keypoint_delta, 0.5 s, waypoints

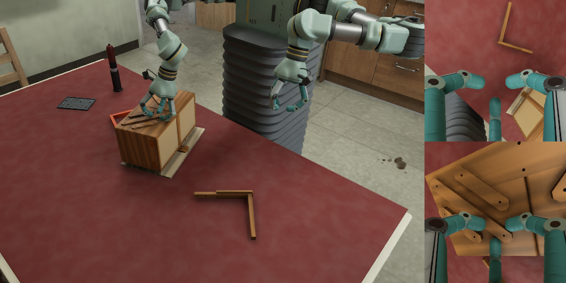R -197 661 1001, -30 95 -12, 88 32 36, 31, tips 0 -23 132, 20 13 133, -20 12 133. L 196 547 866, -22 95 -23, -66 -32 -68, 34, tips 0 25 133, 22 -12 132, -22 -13 133. Base. Camera 835, 0 61 79, 100 1 0

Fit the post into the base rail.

R500459500496497497504501500t500498500i502501500m499501500 L467562443484505525513503500t500500500i500500500m500500500 B500500500
